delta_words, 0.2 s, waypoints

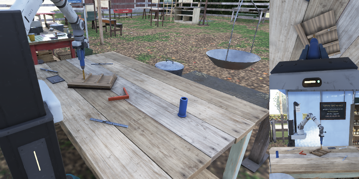R -376 375 1296, -1 100 0, 38 0 92, 32. Base. Camera 578, 0 44 90, 100 0 0

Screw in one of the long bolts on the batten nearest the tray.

R down 8 tipaway 0 close 32 B500500500
